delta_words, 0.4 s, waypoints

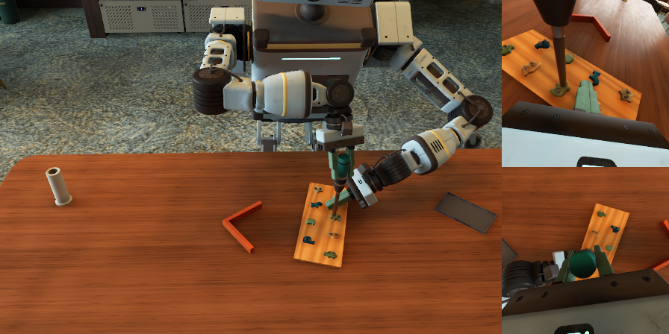R 236 714 862, 12 91 -40, -96 0 -28, 33. L 229 871 908, -85 50 -17, -19 1 98, 0. Base. Camera 893, 0 63 78, 100 0 0

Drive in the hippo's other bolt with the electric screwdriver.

R down 5 near 1 tipaway 0 close 33 L right 2 down 14 away 2 tipaway 1 tipright 2 B500500500
